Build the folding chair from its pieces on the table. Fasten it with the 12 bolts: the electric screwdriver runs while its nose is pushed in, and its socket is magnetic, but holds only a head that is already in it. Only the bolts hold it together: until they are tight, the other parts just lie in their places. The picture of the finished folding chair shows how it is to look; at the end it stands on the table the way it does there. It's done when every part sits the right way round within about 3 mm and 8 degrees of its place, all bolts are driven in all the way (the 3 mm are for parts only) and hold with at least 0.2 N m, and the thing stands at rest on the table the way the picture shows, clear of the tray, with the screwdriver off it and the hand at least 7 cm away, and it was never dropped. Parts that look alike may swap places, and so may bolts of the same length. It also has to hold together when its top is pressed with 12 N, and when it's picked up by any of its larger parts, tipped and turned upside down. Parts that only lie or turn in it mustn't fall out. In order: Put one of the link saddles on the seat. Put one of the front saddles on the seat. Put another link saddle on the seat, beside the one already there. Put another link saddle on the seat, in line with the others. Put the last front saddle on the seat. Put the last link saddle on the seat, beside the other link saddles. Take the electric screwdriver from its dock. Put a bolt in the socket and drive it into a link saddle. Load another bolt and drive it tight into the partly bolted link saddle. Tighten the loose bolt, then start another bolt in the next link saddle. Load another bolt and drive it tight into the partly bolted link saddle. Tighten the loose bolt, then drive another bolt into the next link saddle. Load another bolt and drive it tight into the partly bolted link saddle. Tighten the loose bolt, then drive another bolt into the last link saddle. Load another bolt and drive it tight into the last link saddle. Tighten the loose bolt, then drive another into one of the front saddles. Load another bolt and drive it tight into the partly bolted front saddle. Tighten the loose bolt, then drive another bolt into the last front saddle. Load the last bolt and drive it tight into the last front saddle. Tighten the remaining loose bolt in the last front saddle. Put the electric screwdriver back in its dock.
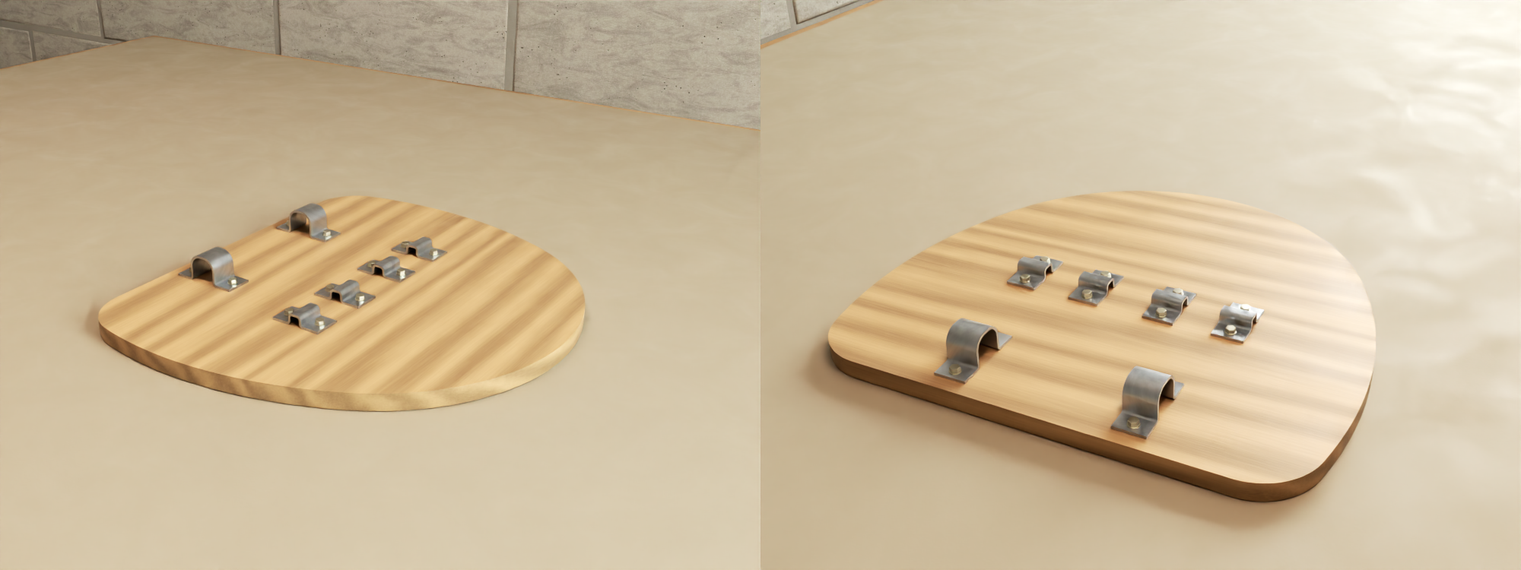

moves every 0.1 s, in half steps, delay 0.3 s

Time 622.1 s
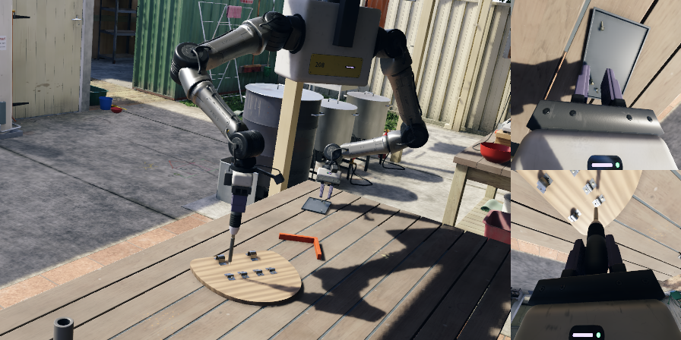C517 R506645616500600501505501400032e460559669 L594688789491590458402501522022e672613797

R497520500 L506510499500472500500
R499514502 L507510498500472500500
R500506500 L504510501500478500500
R500502497 L503512500500486500500
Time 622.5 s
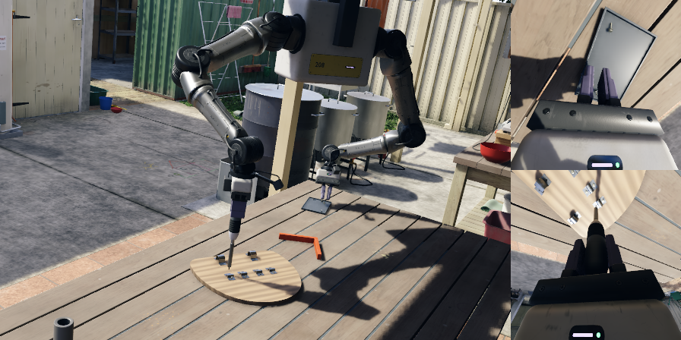C517 R506650616500600501505501400032e462561669 L596690789498590457400501505010e669614800

L501510498500490500500
R501500498 L500508500500496500503
R500502500 L500506500500500500503
R500502500 L500504500500500500503
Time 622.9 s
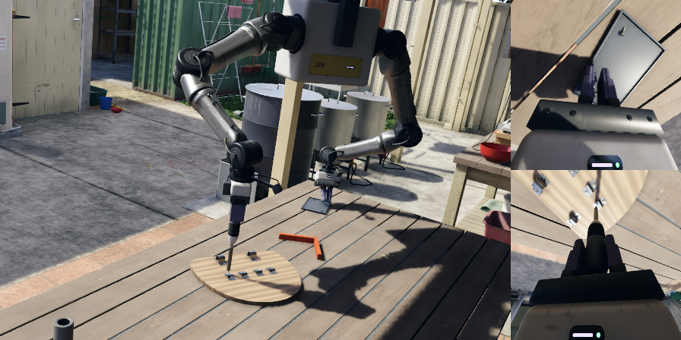C517 R506652616500600501505501400032e462562669 L597692788504590458400500491010e667614803

L500504497500500500503
R500500500 L498502499500500500503
L501502498500500500496
L500502500
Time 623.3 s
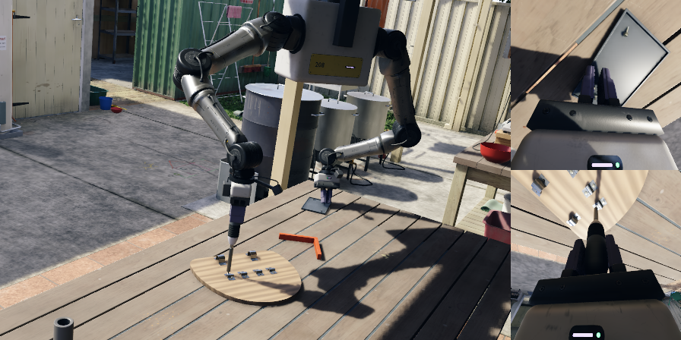C517 R506653616500600501505501400032e462562669 L597693789505590458401500490013e666615803

hold
R498500499 L498502499
L500502497500500500497
L501502498
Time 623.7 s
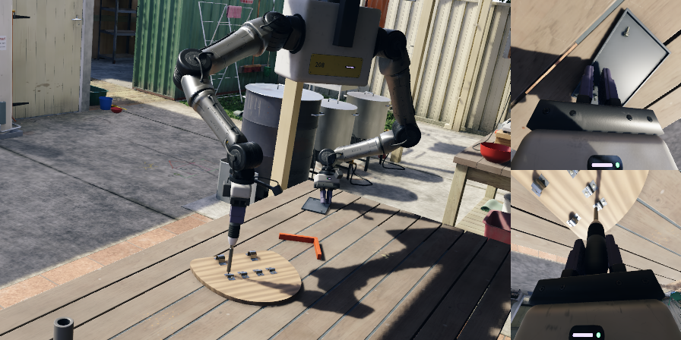C517 R506653616500600501505501400032e462562669 L597694788505590458401500490008e666615802

L501502498500500500497
hold
hold
L500502497498500499504
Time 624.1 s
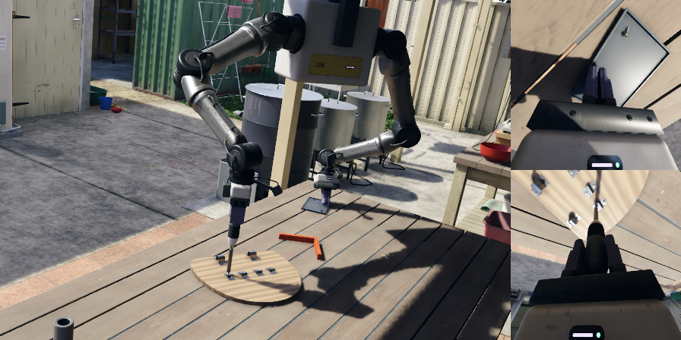C517 R506653616500600501505501400032e462563669 L597694788505591458401500490002e666615802

hold
hold
hold
hold
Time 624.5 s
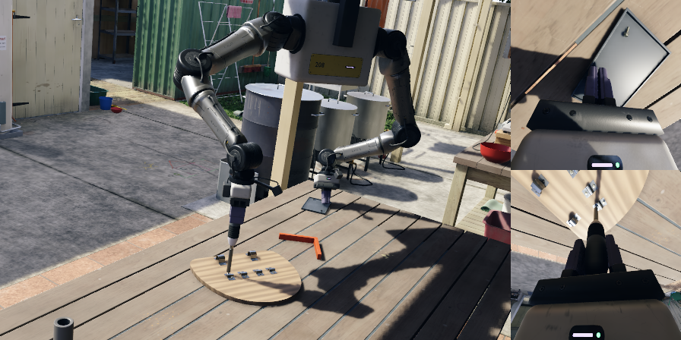C517 R506653616500600501505501400032e462563669 L597694788505590457401501490002e666615802

hold
hold
hold
hold
